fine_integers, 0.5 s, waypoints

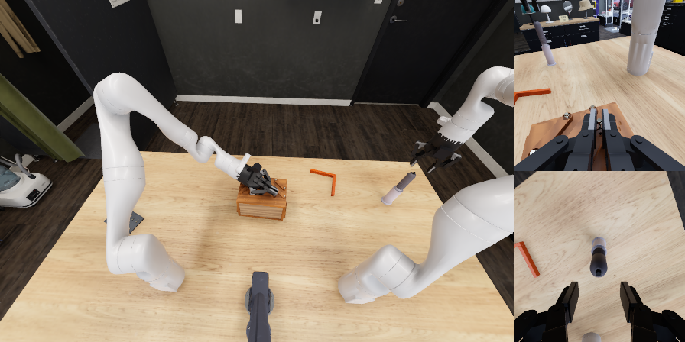R 439 -593 1030, 0 0 -100, -50 -87 0, 50. L 357 -30 934, -32 -88 -36, -93 36 -5, 6. Camera -83 4 1581, 64 4 -77, 6 -100 0
43860,-59291,102953,-30307,8117,54,4983,35727,-2984,93406,11219,-16992,8323,600

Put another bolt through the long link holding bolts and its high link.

43865,-59285,102954,-30308,8117,56,4983,35866,-2757,93016,11209,-17014,8347,5
